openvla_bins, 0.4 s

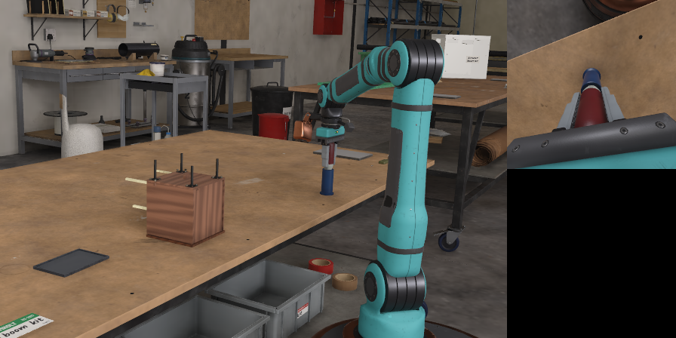R 254 -23 2251, -3 97 22, -61 16 -77, 34. Base. Camera 555, 3 -98 -21

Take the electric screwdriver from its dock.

130 76 116 128 128 128 0 128 128 128
